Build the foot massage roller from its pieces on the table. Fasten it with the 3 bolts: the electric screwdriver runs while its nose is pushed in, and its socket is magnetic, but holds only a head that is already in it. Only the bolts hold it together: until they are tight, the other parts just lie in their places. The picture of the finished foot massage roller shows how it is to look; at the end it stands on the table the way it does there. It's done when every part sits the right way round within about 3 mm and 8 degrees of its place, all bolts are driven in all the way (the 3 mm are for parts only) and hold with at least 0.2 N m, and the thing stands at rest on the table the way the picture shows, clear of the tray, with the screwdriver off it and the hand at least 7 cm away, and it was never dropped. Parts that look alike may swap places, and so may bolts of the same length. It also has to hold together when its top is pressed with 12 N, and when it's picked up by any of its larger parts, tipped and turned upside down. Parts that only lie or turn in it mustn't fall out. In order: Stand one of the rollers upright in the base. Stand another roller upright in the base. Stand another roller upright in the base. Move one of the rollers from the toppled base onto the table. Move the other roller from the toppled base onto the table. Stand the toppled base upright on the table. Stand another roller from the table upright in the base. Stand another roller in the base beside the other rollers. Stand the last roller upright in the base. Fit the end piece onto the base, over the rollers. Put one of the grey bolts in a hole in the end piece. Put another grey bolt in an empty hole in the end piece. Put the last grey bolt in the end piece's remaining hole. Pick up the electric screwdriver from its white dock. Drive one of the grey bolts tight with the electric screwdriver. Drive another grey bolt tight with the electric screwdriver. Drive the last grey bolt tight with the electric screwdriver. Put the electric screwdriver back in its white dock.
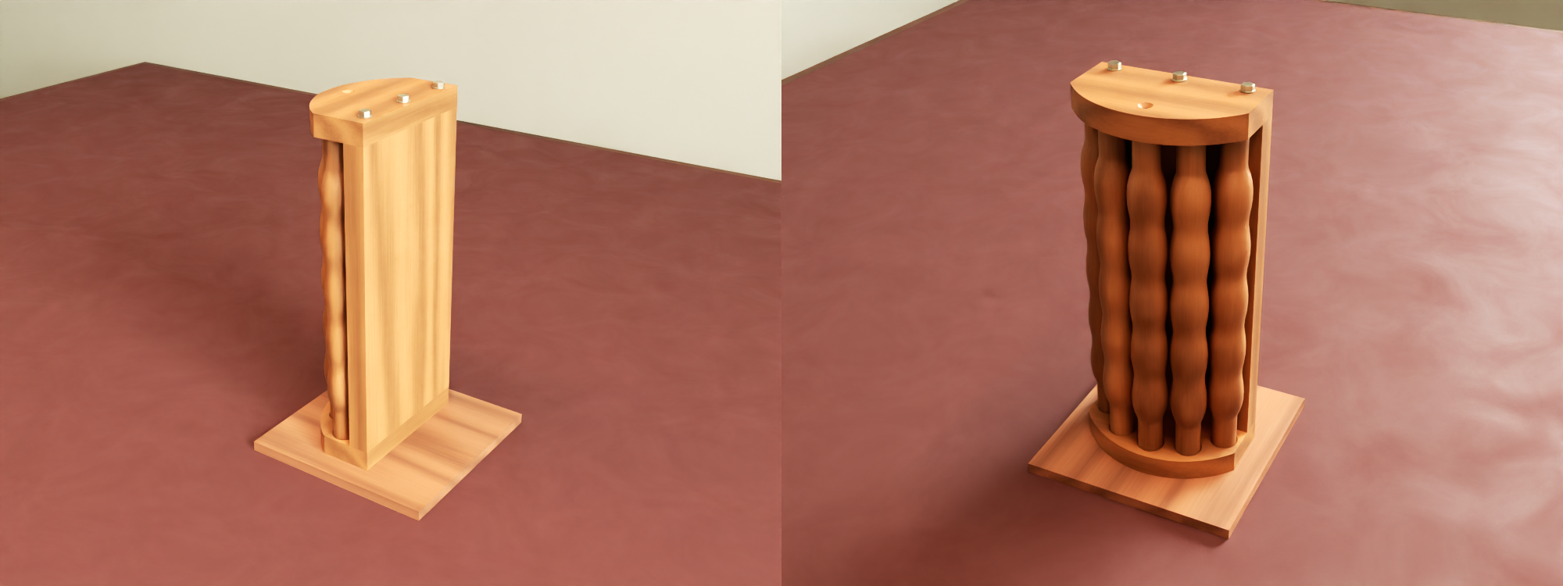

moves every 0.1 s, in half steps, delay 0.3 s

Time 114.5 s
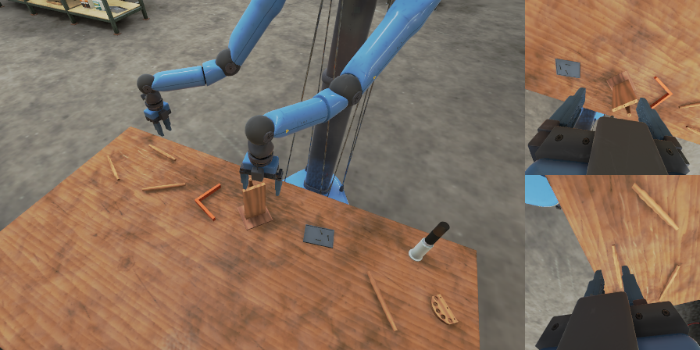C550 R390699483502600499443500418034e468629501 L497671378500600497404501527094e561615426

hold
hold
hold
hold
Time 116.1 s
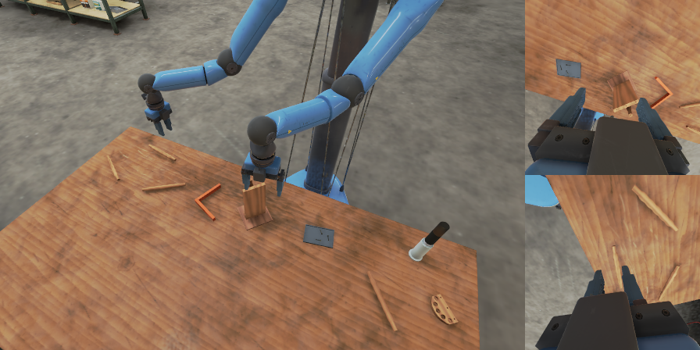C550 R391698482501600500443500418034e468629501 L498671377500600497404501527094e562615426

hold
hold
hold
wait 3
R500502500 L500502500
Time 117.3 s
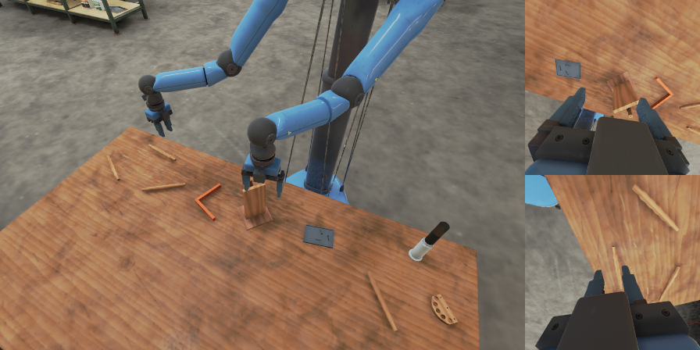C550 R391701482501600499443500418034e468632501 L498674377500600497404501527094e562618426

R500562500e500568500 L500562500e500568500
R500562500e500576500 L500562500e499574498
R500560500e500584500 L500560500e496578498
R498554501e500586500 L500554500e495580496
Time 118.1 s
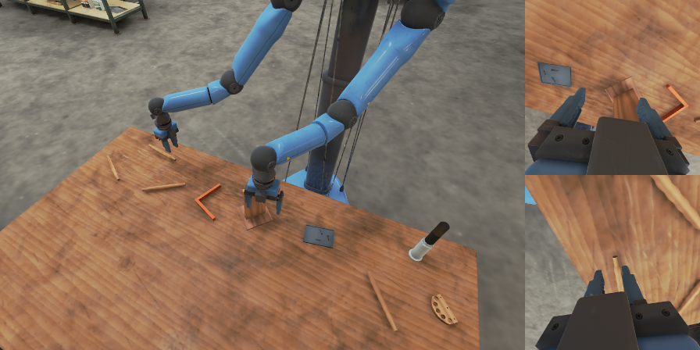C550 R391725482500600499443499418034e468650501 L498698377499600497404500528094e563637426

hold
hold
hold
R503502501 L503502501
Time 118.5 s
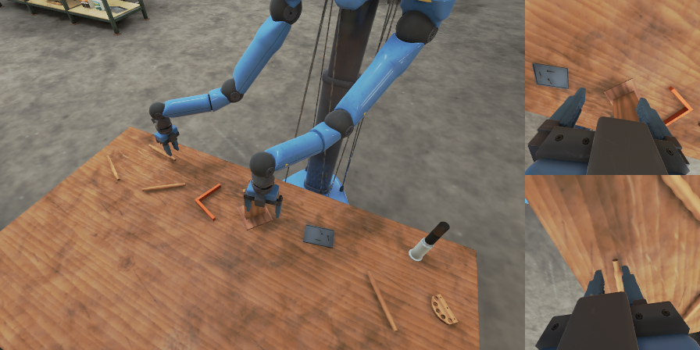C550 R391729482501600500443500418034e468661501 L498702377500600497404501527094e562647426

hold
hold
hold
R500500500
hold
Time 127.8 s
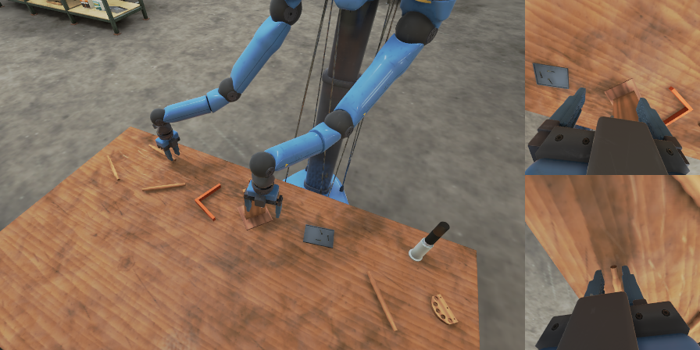C550 R390739481502600500443501418034e465657500 L498702377500600497404501527094e562646426

R500506500
hold
hold
R500498500500500500466
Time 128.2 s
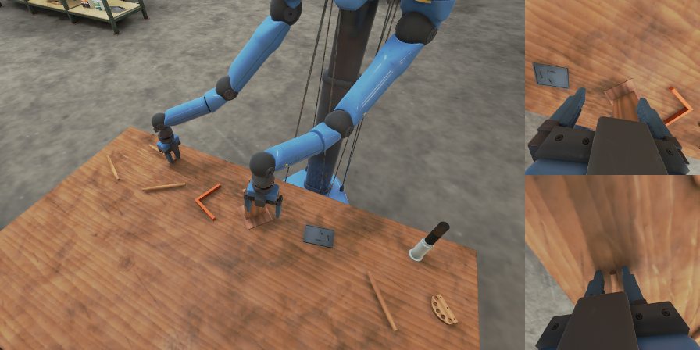C550 R390742481502600500443500418034e463656499 L498702377500600497404501527094e562646426

hold
hold
hold
hold
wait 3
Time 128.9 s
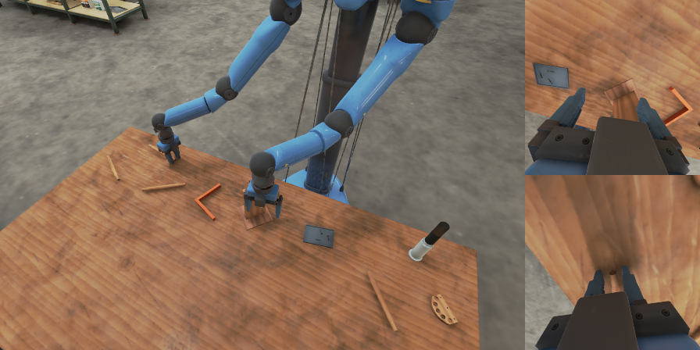C550 R390742481502600500443501418031e463656499 L498702377500600497404501527094e562646426

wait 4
R500498500
R501492502
R501482502
R503472501
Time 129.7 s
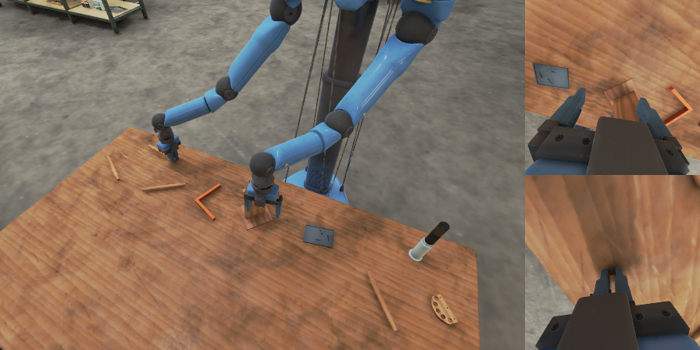C550 R390742481502600500443501418013e463656499 L498702377500600497404501527094e562646426

R502468499
R502474499
R500484500
R500492500
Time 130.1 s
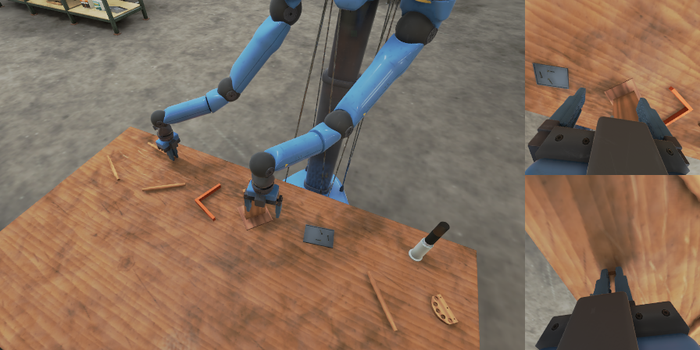C550 R390738481501600499443500418013e465657500 L498702377500600497404501527094e562646426

hold
hold
hold
hold
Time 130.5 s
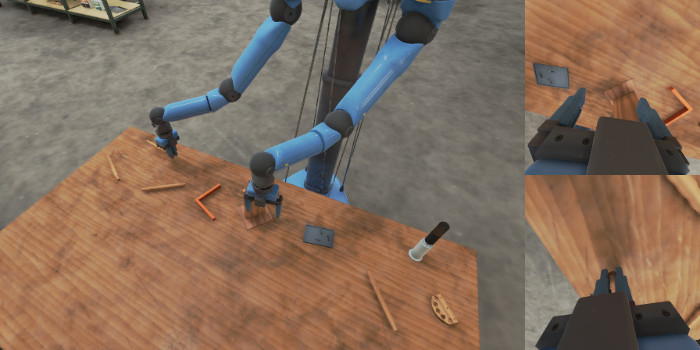C550 R390734481502600499443500418013e466658500 L498702377500600497404501527094e562646426

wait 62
R505496497499502498500 L507502500
R511490495498506497500 L515506498498502501490
R520480490495514496500 L528514499498504501500
R529470482493520493500 L542520502496508500478
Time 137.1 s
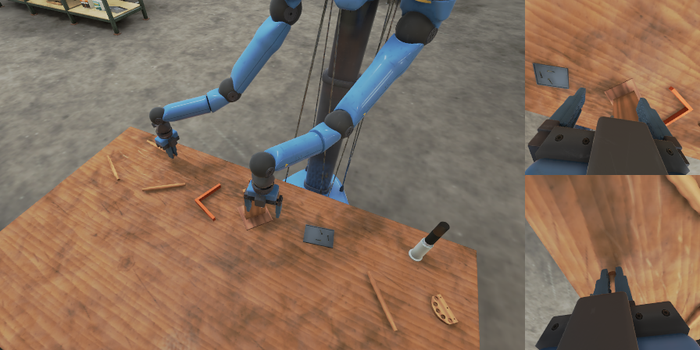C550 R390734481502600499443501418013e466658500 L498702377500600497404501527094e562646426

R542460473491524489500 L557530511494514502500
R555452467486530485500 L566538522490522504475
R565448464481532481500 L568548535484532508500
R571444459477534479500 L561554551479540511486
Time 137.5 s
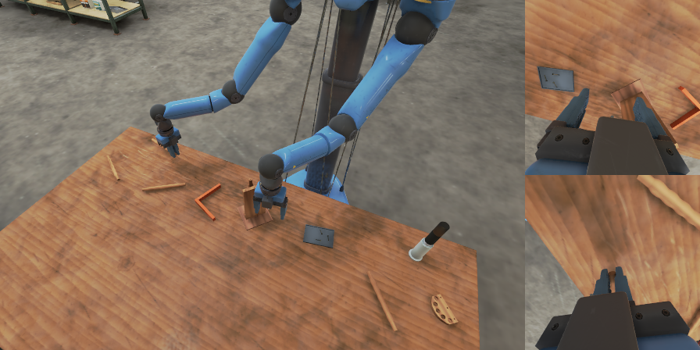C550 R397728477507600493432500427013e470662501 L507707378499600494406501534072e570655430

R577442453473532479500 L547550563477542512500
R578442448471528481500 L530544562478542514492
R579444445467526481500 L514538555483536514500
R580446444464522480500 L503530546489528512500
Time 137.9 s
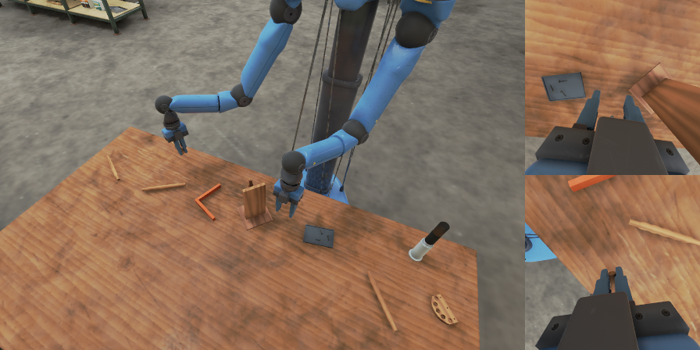C550 R412716467516595474416500446013e480668503 L520717388489598481419502558044e590671446

R582448446461518480500 L498520534495520508500
R583450445457514480500 L498512520498510504500
R583454445453510482500 L498506508498504501500
R583456445450508482500 L500502504500502500503
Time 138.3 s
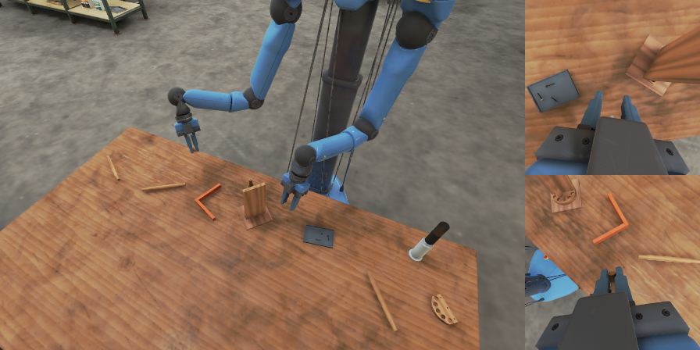C550 R430704455522582447408500461013e492673506 L521724399476594476434502575036e601676456

R586460445449504480500
R590466447447502479500
R591472449442500480500 L499500498500500500495
R591478454442498480500
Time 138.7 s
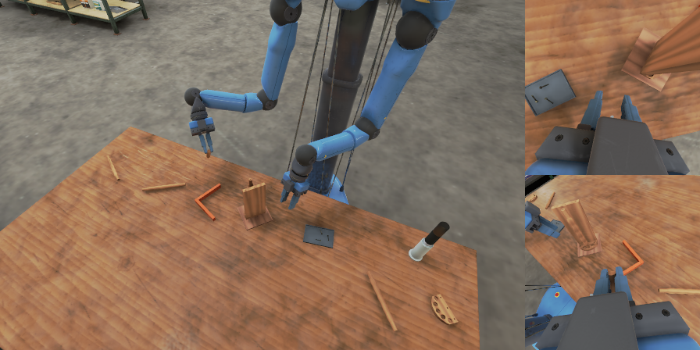C550 R449694443528555421406501467013e508677511 L521724400475594476436502577039e602676457

R592488458442496480500
R587496461442496480500 L501498502500500500505
R579502468447496479500
R570508476452496481500 L500500500
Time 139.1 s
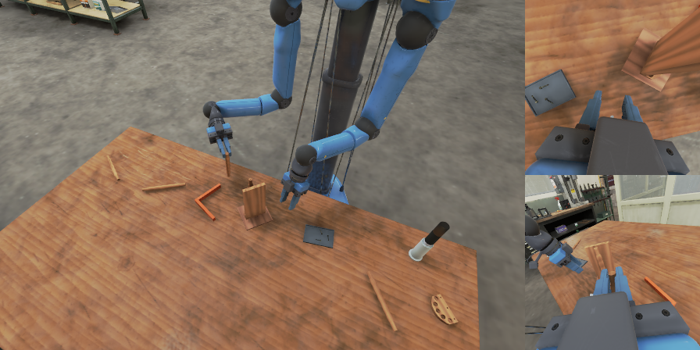C550 R469689433535513407406501465013e524678515 L521724400475594476436502577039e602676457

R558510482461498484500
R545512485471498488500
R530510491480500491500
R517506496490500495500
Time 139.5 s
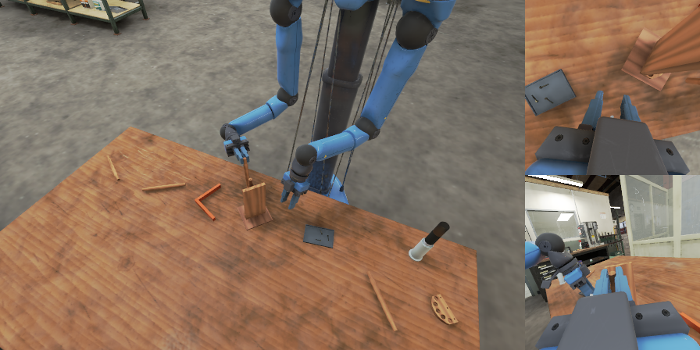C550 R485690427537475410407501462013e528678519 L521724400475594476436502577034e602676457

R509504499496500498500
hold
hold
hold
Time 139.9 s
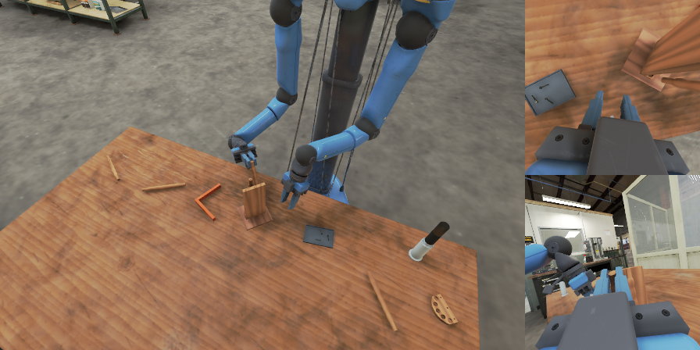C550 R489692426535464414408501462013e527678519 L521724400475594476436502577034e602676457

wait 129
R501500497
R501500494
R503500493
R504504491
R504506488
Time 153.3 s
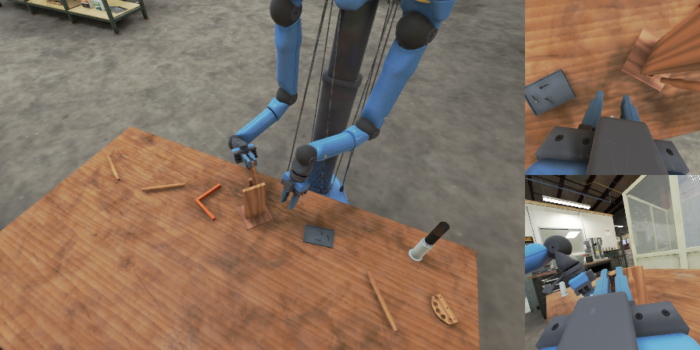C550 R489692425535464413408501462013e527678519 L521724400475594476436502577034e602676457

R505506485
R506506484
R506504484
R504504488
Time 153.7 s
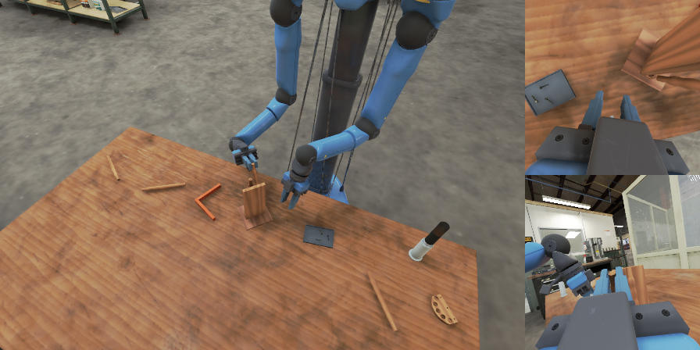C550 R490693423535464414408501462013e525678518 L521724400475594476436502577034e602676457

R502504492
R501504497
R500504500
hold
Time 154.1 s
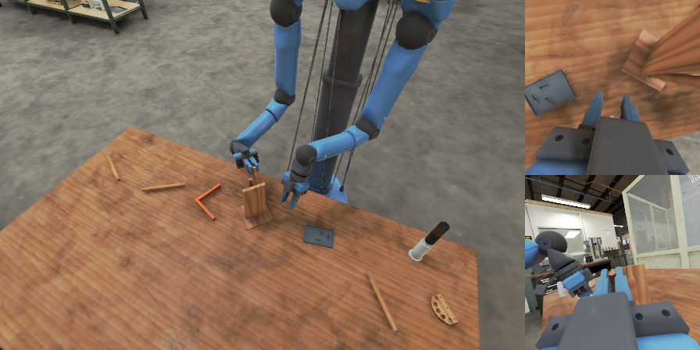C550 R491694420535464413408501462013e524678517 L521724400475594476436502577034e602676457

R499500503
R499500503
R499500503
hold
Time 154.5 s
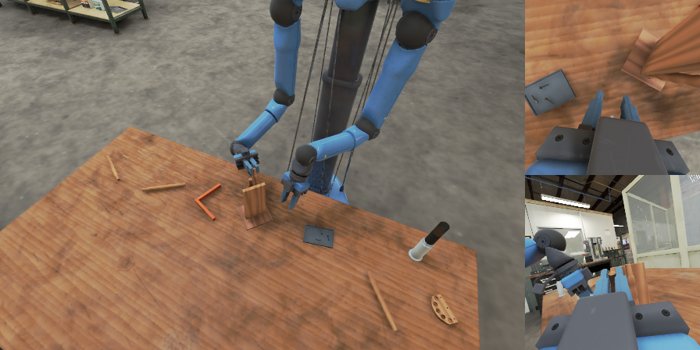C550 R491695420535464413408501462013e524678517 L521724400475594476436502577034e602676457

R499498498
R504496491507500503500
R509494480514500508500
R513496475517500508500
R513498475519500507500
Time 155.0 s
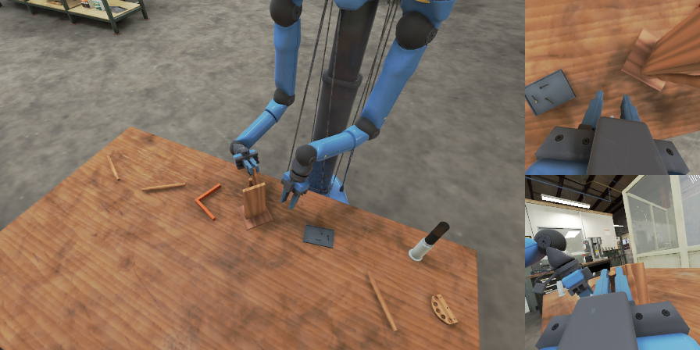C550 R491695420535465413408501462013e524678518 L521724400475594476436502577034e602676457

R513498473520500509500
R516498469523500509500
R516500469520500509500
R514502470516500506500
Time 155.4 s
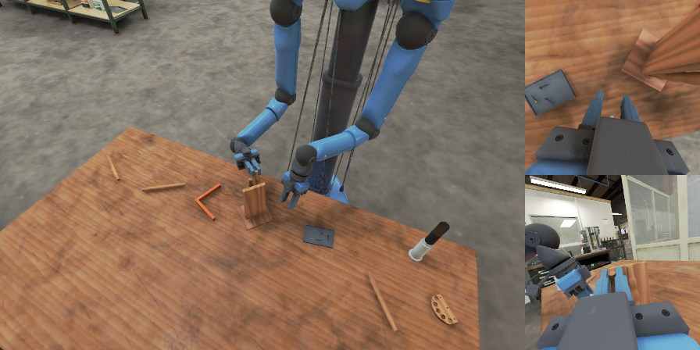C550 R493694414537479410408501462013e526678520 L521724400475594476436502577034e602676457

R510502475513500506500
R507502481509500504500
R504500491506500501500
hold
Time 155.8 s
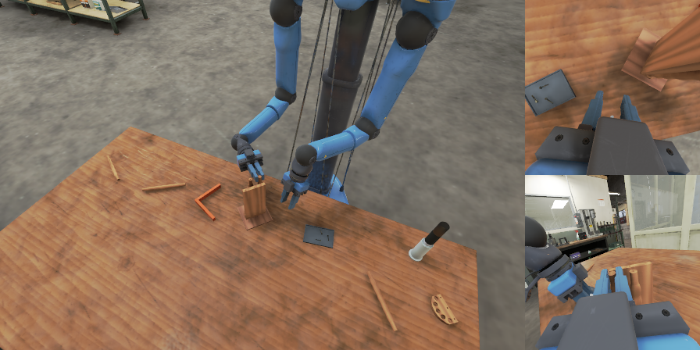C550 R496694408538493408408500462013e526678520 L521724400475594476436502577034e602676457

hold
R500500500
hold
hold
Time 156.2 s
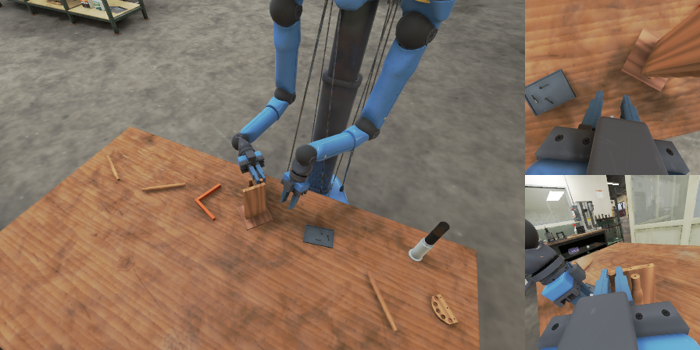C550 R497694406538498408408501462013e525678520 L521724400475594476436502577034e602676457

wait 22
R501498497
hold
R499498498
hold
R500500500500500500515
R500500500
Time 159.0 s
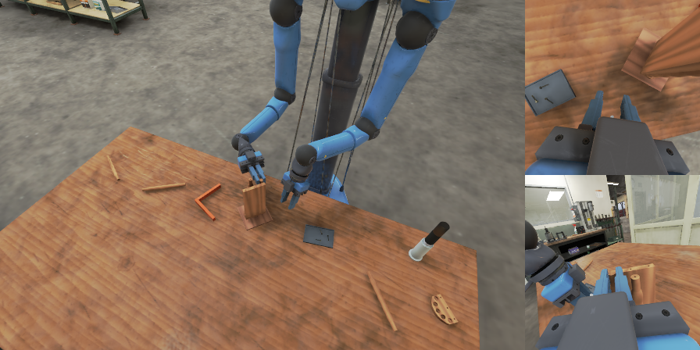C550 R497694405538498408408501462013e525678519 L521724400475594476436502577034e602676457

R500500500500500500505
hold
R500500500500500500496
hold
R499500503
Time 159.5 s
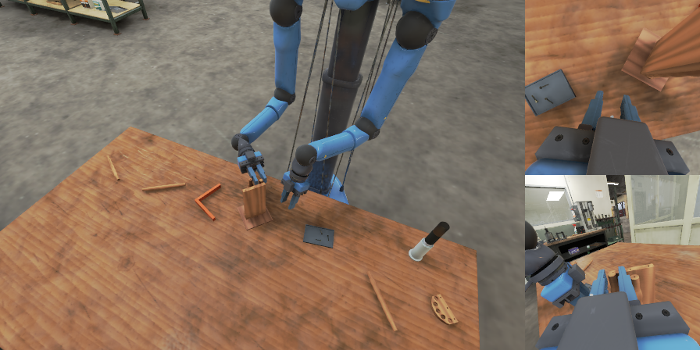C550 R497694405538498408408501462028e525678519 L521724400475594476436502577034e602676457

R496498512
R492498521
R491500523
R492500517
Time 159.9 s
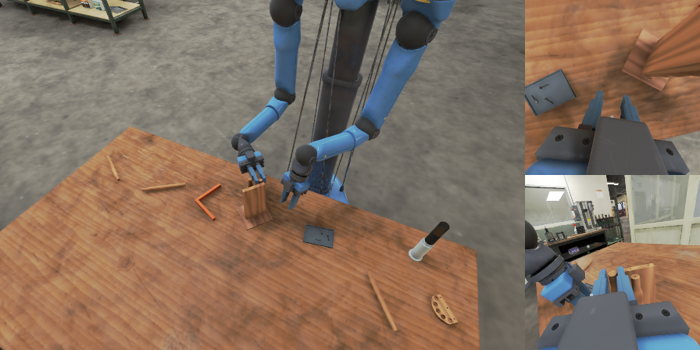C550 R497694406538498408408501462018e525678519 L521724400475594476436502577034e602676457

R496498509
hold
R500500500
hold
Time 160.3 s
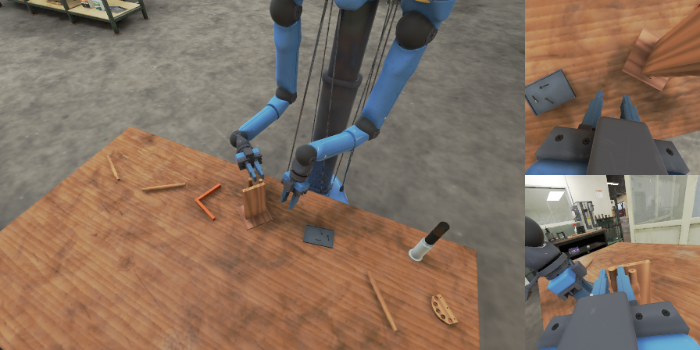C550 R495694410538498408408501462018e527678521 L521724400475594476436502577034e602676457

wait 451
R498500501501500502500
R494502506504500502500
R486506516509496504504
R476512525516492506500
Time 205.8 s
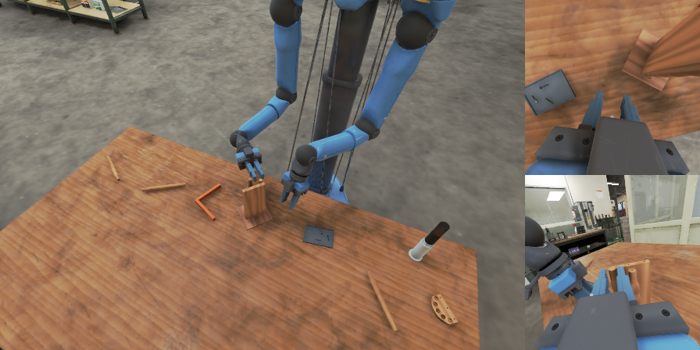C550 R495694410538498408408501462018e527678521 L521724400475594476436502577034e602676457

R461518532524490511503
R447526543531484516500
R437532550537478521500
R427538553542472525500
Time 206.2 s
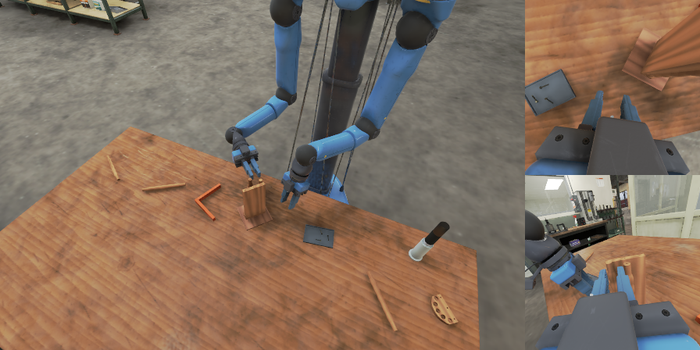C550 R490697415543511410410500457020e525678518 L521724400475594476436502577034e602676457

R422542552544468529503
R419542544542464532500
R417540537539462535505
R414538533534460535500
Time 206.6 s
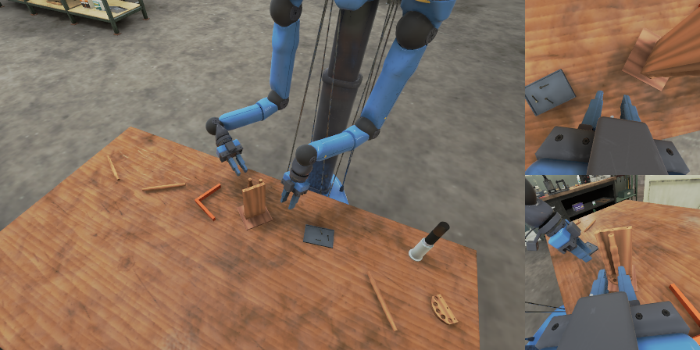C550 R477704425552540425418500443021e517678512 L521724400475594476436502577034e602676457

R414538529533458536500
R412536525529458538500
R411536524524456542503
R406536520520454542500
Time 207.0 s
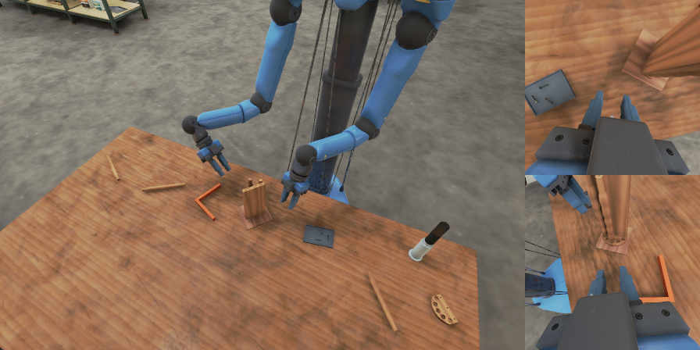C550 R458713433555571456438499422026e497674501 L521724400475594476436502577034e602676457

R402534517515454542500
R399534517512454542500
R402532513508454542503
R410524508503456538500
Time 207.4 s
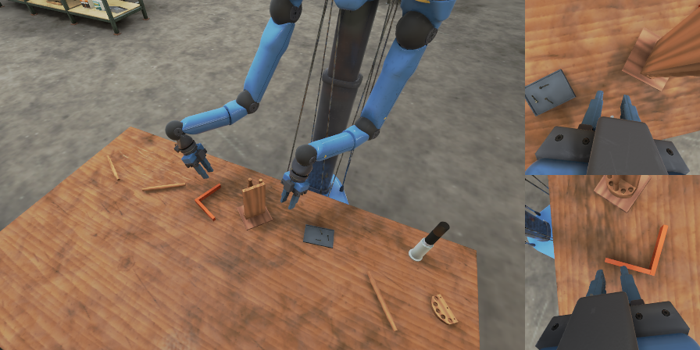C550 R437721438540591486467500406029e484667491 L521724400475594476436502577034e602676457

R427518504502460532500
R446512501500468526500
R463508498498476520500
R477504498499484513500
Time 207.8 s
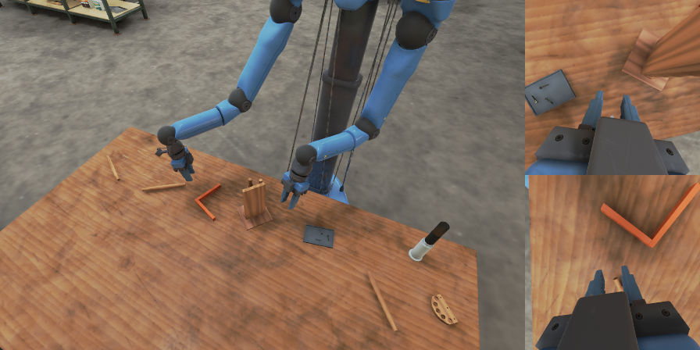C550 R415728441512599500503500400032e476661485 L521724400475594476436502577034e602676457

R487502499500490507504
hold
hold
hold
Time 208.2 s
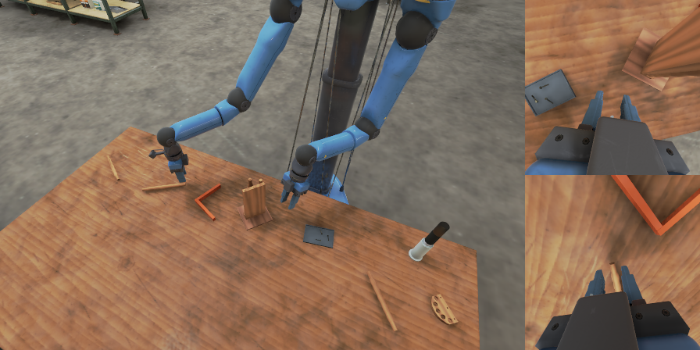C550 R410729441502600500515500401032e475660485 L521724400475594476436502577034e602676457

R500500500498500501497
hold
hold
R500498500500500500507
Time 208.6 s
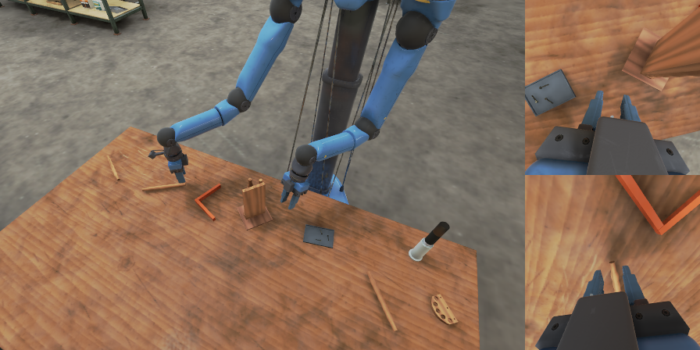C550 R409729441502600500516500401036e476660485 L521724400475594476436502577034e602676457

hold
hold
hold
hold
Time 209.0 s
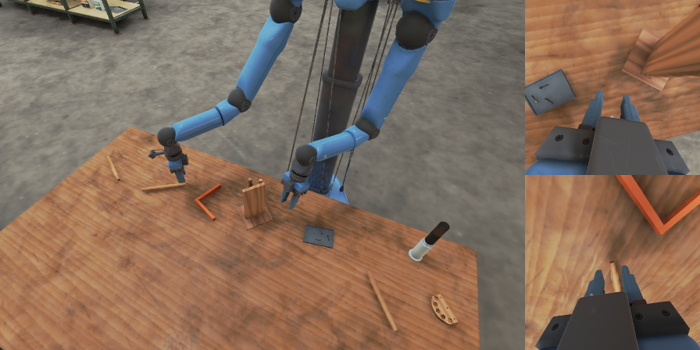C550 R409729441501600500516500401033e476661485 L521724400475594476436502577034e602676457

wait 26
R500504500
R500510500
R497522499
R497534499
R497540499
R497538499
